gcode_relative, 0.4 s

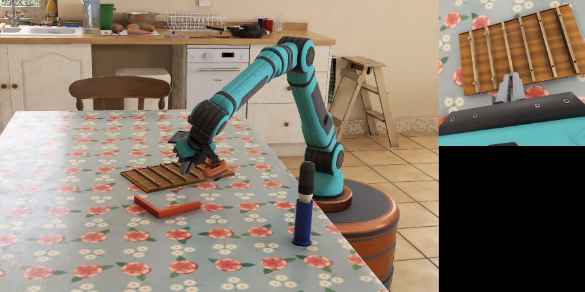R 918 136 804, -8 -54 -84, -99 14 0, 6. Base. Camera 1953 1412 1395, -65 -70 -30, -74 67 3

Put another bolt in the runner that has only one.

G91 G1 X0.3 Y-1.5 Z-2.3 A0.0 B0.0 C0.0 S7.0
